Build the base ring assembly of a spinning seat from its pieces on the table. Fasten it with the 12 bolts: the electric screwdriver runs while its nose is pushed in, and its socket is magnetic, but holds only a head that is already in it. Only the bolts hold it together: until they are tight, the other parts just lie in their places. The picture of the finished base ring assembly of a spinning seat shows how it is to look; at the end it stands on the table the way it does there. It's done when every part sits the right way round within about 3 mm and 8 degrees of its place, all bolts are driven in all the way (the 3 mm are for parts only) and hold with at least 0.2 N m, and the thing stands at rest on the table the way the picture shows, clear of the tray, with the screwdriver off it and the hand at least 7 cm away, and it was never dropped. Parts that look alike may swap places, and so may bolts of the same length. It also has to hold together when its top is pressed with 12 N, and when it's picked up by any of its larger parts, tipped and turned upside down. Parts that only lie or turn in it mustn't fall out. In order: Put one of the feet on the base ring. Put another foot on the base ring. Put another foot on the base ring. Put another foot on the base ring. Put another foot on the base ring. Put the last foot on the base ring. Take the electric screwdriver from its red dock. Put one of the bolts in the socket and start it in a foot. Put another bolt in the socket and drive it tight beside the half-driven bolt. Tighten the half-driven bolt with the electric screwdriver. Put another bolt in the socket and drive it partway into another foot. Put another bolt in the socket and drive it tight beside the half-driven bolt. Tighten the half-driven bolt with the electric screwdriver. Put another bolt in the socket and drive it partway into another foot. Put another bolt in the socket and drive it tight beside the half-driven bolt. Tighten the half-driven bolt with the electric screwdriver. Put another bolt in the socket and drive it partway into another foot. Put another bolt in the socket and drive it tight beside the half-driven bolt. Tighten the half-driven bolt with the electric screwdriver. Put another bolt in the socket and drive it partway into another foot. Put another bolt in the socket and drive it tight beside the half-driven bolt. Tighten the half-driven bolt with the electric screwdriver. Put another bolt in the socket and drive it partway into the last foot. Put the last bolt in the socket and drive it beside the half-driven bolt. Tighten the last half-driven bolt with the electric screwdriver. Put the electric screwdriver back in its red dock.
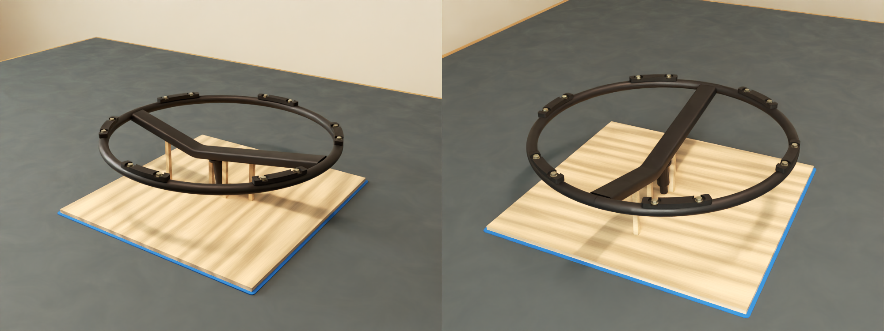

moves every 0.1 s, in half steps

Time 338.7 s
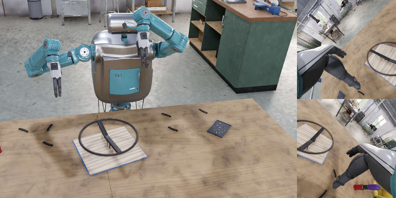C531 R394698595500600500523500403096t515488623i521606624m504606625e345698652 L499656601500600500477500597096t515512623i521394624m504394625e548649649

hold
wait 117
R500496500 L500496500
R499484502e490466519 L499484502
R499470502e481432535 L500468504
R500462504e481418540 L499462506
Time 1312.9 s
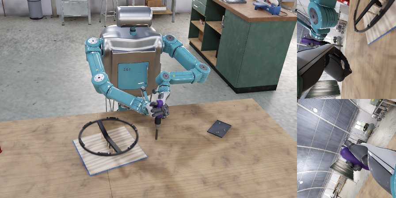C531 R533682539588460475472498404000t567595578i521530577m505528563e446701620 L535730584543581460548517586000t519458605i520445607m506455563e588700662

R509498521500494500500 L482502499483522477500e502496501
R521496541499490502500 L487504502481520476500i500502499
R531494560501486503500 L492504502480518473500
R540494576502482501500 L493508505483516473500
R545494586500478500500e486512501 L494508506481514472500
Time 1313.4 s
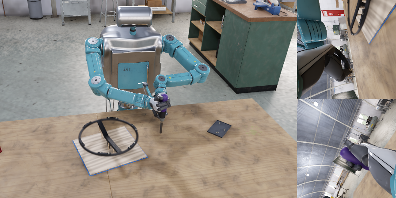C531 R541682554590460485483498401000t567595578i521530577m505528563e442704620 L532731584552561440566516573000t519458605i519445607m506455563e589700663

R549494590497476501500 L501510507482510470500
R553496592499476502500 L505512507482508470500
R553498595500476500500e505508503 L507516508483508468500
R552496594500476500500 L509518512483506468500
R552494594499476502500 L513520514484504466500
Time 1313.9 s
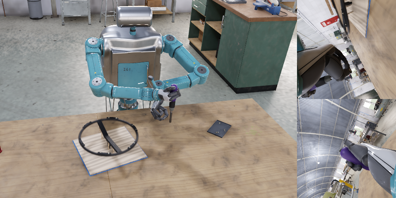C531 R554681579591460505504498400000t567595578i521530577m505528563e442707621 L535734586561533428574507567000t519458605i519445607m506455563e589704664

R552494594499476502500 L515520515484500466500e496510503
R546498587499478502500 L518520517485498465500
R535502574500482500500e515504506 L518520517487498466500
R520506556500486500500 L518520517488498468500
R509512539499490502500 L516516516489496474500
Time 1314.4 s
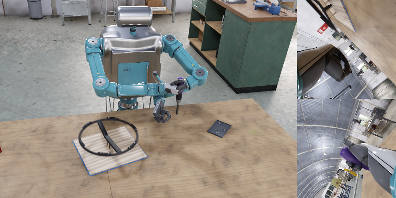C531 R563681599589459520521498402000t567595578i521530576m505528563e446709623 L540738590568504427573492567000t519458605i519445607m506455563e588707665

R500512521 L512512511493496480500
R495508509 L506506506496498486500
R496504503 L503504504
hold
R500498500498498499500
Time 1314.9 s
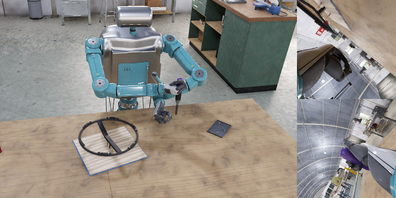C531 R562683602589460521522497403000t567595578i521530576m505528563e445710624 L541739591569497428572488569000t519458605i519445607m506455563e588708666

hold
hold
R500500500
hold
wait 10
R493498496
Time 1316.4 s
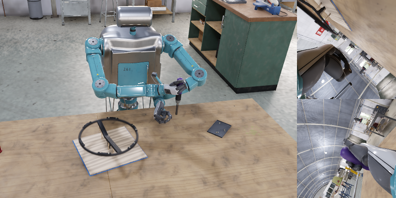C531 R562683601589459522523497403000t567595578i521530576m505528563e445711624 L541739591569497428572488569000t519458605i519445607m506455563e588708666

R478498490
R462500482e463496489
R452506479
R458512482
R474518488
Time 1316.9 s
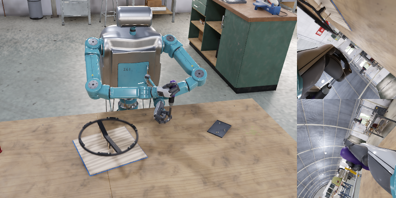C531 R552685597589459522523497403000t567595578i521530576m505528563e436712623 L541739591569497428572488569000t519458605i519445607m506455563e588708666

R491514495
R498508499
hold
hold
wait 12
R499500497
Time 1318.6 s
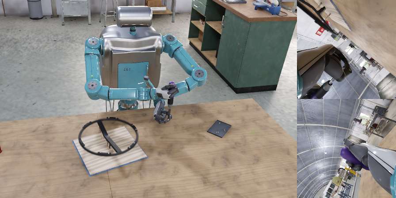C531 R551687597589459522523497403000t567595578i521530576m505528563e435714623 L541739591569497428572488569000t519458605i519445607m506455563e588708665

R499502497
R500508500
R502514501
R504516502
R504516502 L500498500
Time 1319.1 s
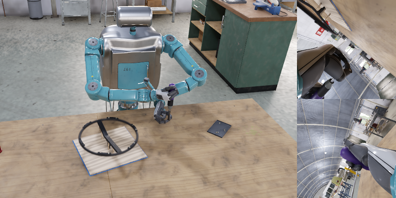C531 R552690596589460522523496403000t567595578i521530576m505528563e435715624 L541739591569497428572488569000t520459605i519445607m506455563e588709666

R504514502
R502510501 Lt499498499i500502500
R499500502502500501500 Lt498498499m500500501
R497490501 Lm500500502
R496486500e497490494 Lt498497499i500502500
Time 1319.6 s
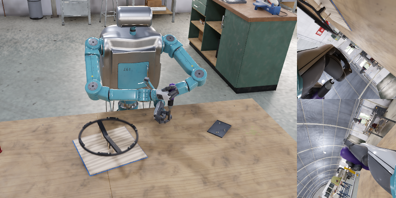C531 R552689597589460522523497403000t567595578i521530576m505528563e435715624 L541739591569497428572488569000t519458605i519446607m506455564e587709666

R496486500 Lt499498499
R496484498
R498482499 Lt500497498i500503498
R500482500
R501488498 Li501503498m500500499
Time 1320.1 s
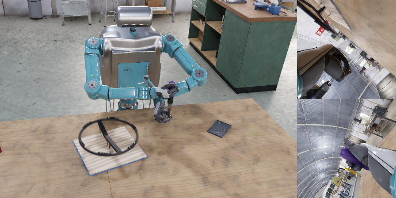C531 R551685596589459522523497403000t567595578i521530576m505528563e435713623 L541739591569497428572488569000t518458605i519446607m506455564e588708665

Li500502499
R500498500 Lt500497499i500503499
hold
hold
Lm500500499
Li501503498
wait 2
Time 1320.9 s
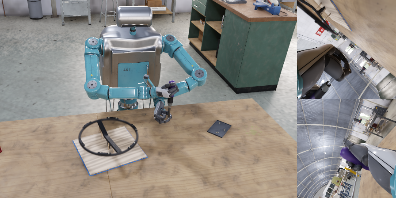C531 R551685596589460522523497403000t567595578i521530576m505528563e435712622 L541739591569497428572488569000t518458606i519447607m506455563e588708666

hold
Lt500497498
hold
hold
hold
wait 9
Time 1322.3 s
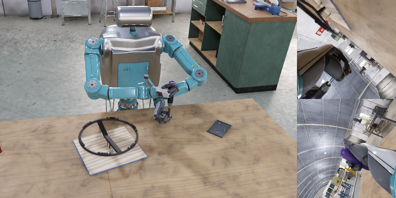C531 R551685596589460522523497403000t567595578i521530576m505528563e435712622 L541739591569497428572488569000t518458606i519447607m506455563e588708665

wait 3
L499502502
L495506504
L487508511
L480508521
L478506529503500504500
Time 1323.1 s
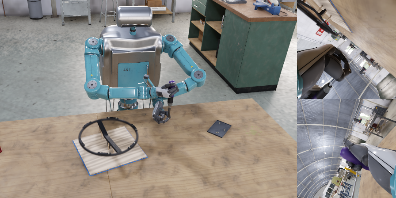C531 R551685596589460522523497403000t567595578i521530576m505528563e435712622 L538740594569497428572488569000t518458606i519447607m506455563e586710665

L477504533506500510500
L485498533510500515500
L494490528514502521500
L505486525519502528500e527482513
L511484522521500532500
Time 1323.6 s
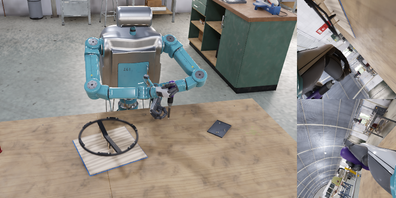C531 R551685596589460522523497403000t567595578i521530576m505528563e435712622 L535740602567516428574493567000t518458606i519447607m506455563e589710668

L513482518521500532500
L513484518523500533500
L513484518523502533500
L513484518521502532500
L514484517520502534500
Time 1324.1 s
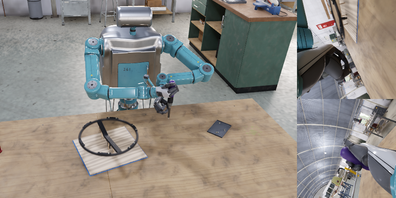C531 R551685596589460522523497403000t567595578i521530576m505528563e435712622 L538737607556549434575502566000t518458606i519447607m506455563e599704675

L516484516522500535500
L516484516523500533500e537462536
L516484518523502533500
L516486518523502533500
L516488516523502533500
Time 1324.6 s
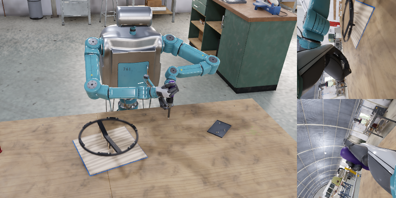C531 R551685596589460522523497403000t567595578i521530576m505528563e435712623 L542734612536576446574512566000t518458606i519447607m506455563e608695685

L516486516523500533500
L516484516521500532500
L516486518521502532500
L516488516522502535500
L516490516522502535500
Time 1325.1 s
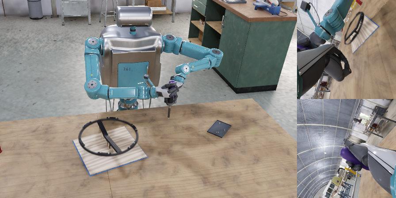C531 R551685596589460522523497403000t567595578i521530576m505528563e435712623 L545731617509593463570520569000t518458606i519447607m506455563e614688696

L515490515523502533500
L513490514521500529500
L511492513518500526500
L509494509513500518500
L506496506508500511500
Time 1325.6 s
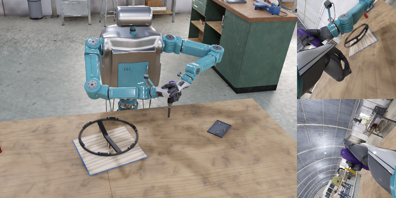C531 R551685596589460522523497403000t567595578i521530576m505528563e435712623 L547729621485597479564526572000t518458606i519447607m506455563e616685703

hold
hold
hold
hold
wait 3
B500494500
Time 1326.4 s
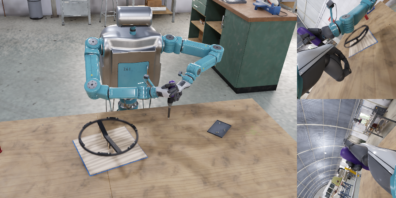C531 R551685596589460522523497403000t567595578i521530576m505528563e435712623 L547729621483597480564526572000t518458606i519447607m506455563e616685704

B499482500
B499468500
B499456500
B499447501
B498442501
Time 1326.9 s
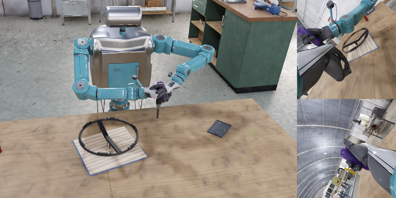C531 R533685592589460522523497403000t567595578i521530576m505528563e416712619 L529729617483597480564526573000t518458606i519447607m506455563e598685700

B498440501
B498442500
B498447500
R503500499 B499454500
B499464501
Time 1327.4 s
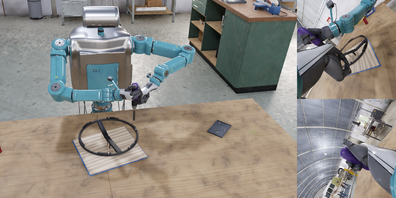C531 R502685586589460522523497403000t567595578i521530576m505528563e386712612 L498729611484597480564526573000t518458606i519447607m506455563e567685694

B499477501
B500491500
hold
hold
hold
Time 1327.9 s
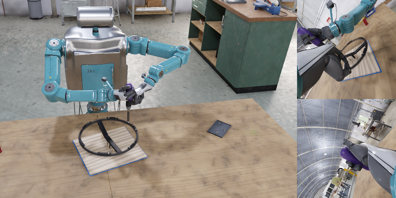C531 R498685585589460522523497403000t567595578i521530576m505528563e381712611 L493729610483597480564526573000t518458606i519447607m506455563e562685692

hold
hold
hold
hold
hold
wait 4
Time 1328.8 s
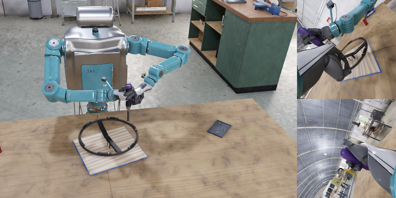C531 R497685585589460522523497403000t567595578i521530576m505528563e380712611 L493729610483597480564526573000t518458606i519447607m506455563e562685692

hold
hold
hold
hold
hold
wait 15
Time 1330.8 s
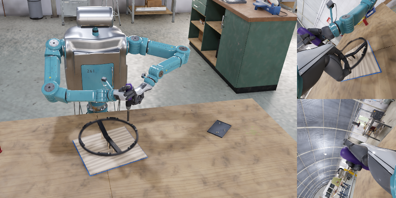C531 R497685585589460522523497403000t567595578i521530576m505528563e380712611 L493729610483597480564526573000t518458606i519447607m506455563e562685692

hold
hold
hold
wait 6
Lt500496498i500504498
R500494500 L501500494t501490494i501509494m500500502
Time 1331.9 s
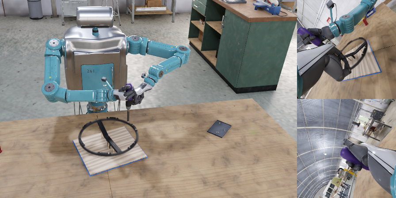C531 R497685585589460522523497403000t567595578i521530576m505528563e380712611 L493729610483597480564526573000t518458606i519447607m506455563e562685692

R500490500 L502500483500498500500t502484490i503514490
R494486490499502502500 L505502462497494501500t502488492i501512492m500501503
R487484477499506502500 L508504439495490502500t500499497i498504496m500501505
R475486457500512500500 L510506419495488502500t501508500i499494500m500502508
R467490439500518500500 L510506405495486502500t501510501i498491501m500501508
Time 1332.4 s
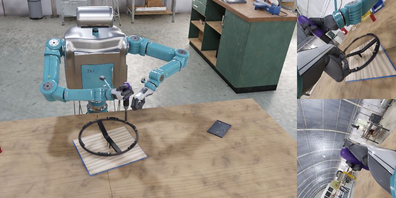C531 R493682578590459516517497401000t567595578i521530576m505528563e379710609 L495730594484596476558529576000t517460604i519446606m506457571e559687684

R457500424499522502500 L507508399495484502500t501509503m500500505
R452506417499522502500 L506508396493482501500t500505502i499496501e468512433
R449512413499524502500 L503508397493482501500
R453514415499526502500 L501506398493482501500
R451512414500526500500e495494497 L497508396493482501500
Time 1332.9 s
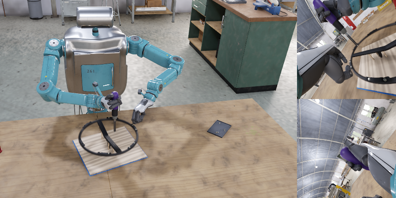C531 R481684555592460497495496400000t567595578i521530576m505528563e375710609 L496732567487594469545533583004t517467607i518440608m506457574e550691666

R447510412500524500500 L492510393493480501500
R447508412499524502500 L486510395491480500500
R450508416501524503500 L482510399491478500500
R458510427502522501500 L476512405494478499500e419508436
R467518439500518500500 L468514408494476499500
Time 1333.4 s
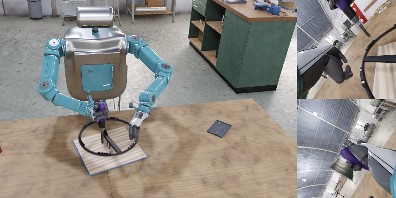C531 R469687532589460478475496403000t567595578i521530576m505528563e376708608 L492735540493593463529538588004t517467607i518440608m506457574e532695648

R479522459500512500500 L464514415492478498500
R489524478501508503500 L463514425495480497500
R496520491 L470510445495484497500
R499514497 L477506463495488497500
R502508501 L488504480
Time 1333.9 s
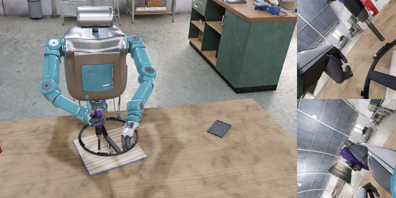C531 R466692528588460474471496404000t567595578i521530576m505528563e379709609 L485738524499591459517541590004t517467607i518440608m506457574e508695636

hold
L501498498500498500500
hold
hold
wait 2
R501498498500500500500
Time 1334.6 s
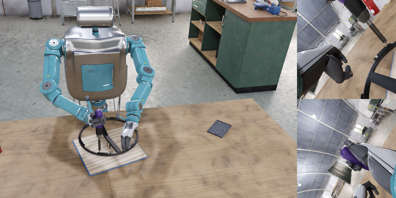C531 R466693528588460474471496405000t567595578i521530576m505528563e379709609 L485738524500591459516541590004t517467607i518440608m506457574e506695635

hold
R500498500
hold
hold
hold
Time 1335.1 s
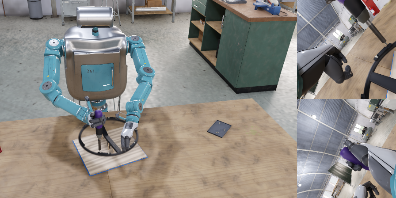C531 R466693528588460474470496405000t567595578i521530576m505528563e379709609 L485738524500591459516541590004t517467607i518440608m506457574e506695635

hold
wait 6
R500502500
R503506499
R503510499
R503508499
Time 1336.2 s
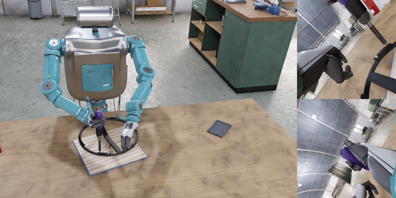C531 R467694528588460474471496405000t567595578i521530576m505528563e380709609 L485738524500591459516541590004t517467607i518440608m506457574e506695635

R501506498
hold
R500502500
R500502500
R501504498
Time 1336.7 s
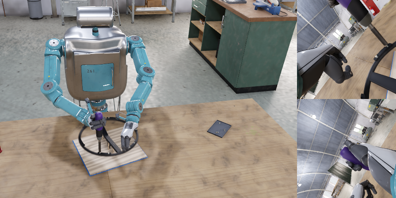C531 R467695528588460474470496405000t567595578i521530576m505528563e380710609 L485738524500591459516541590004t517467607i518440608m506457574e506695635

R500498500
hold
R500496500
hold
hold
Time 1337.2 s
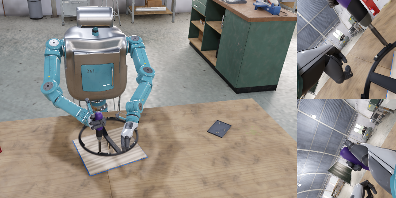C531 R467695527588460474470496405000t567595578i521530576m505528563e380710609 L485738524500591459516541590004t517467607i518440608m506457574e506695635

hold
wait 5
R501494498
R501492498
hold
hold
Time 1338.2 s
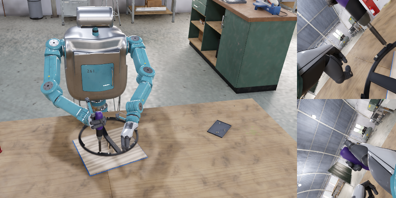C531 R467694527588460474470496405000t567595578i521530576m505528563e380709609 L485738524500591459516541590004t517467607i518440608m506457574e506695635

hold
hold
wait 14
R501500503
hold
R499502502
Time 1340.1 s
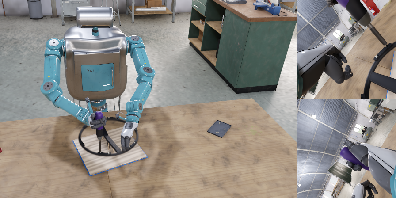C531 R467695528588460474471496405000t567595578i521530576m505528563e380710609 L485738524500591459516541590004t517467607i518440608m506457574e506695635

hold
R500502500
hold
R502502501
R502502501
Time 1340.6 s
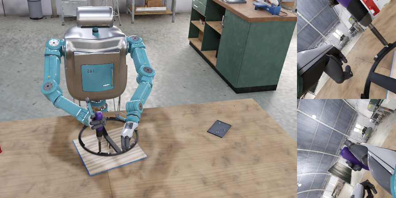C531 R467695528588460474470496405000t567595578i521530576m505528563e380710610 L485738524500591459516541590004t517467607i518440608m506457574e506695635

R500502500
R500502500
R500502500
R500502500
R501502498
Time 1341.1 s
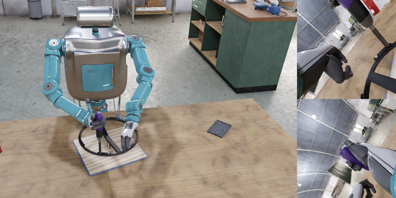C531 R467696528588460474470496405000t567595578i521530576m505528563e380710610 L485738524500591459516541590004t517467607i518440608m506457574e506695635

R501502498
R500502500
hold
R500498500
hold
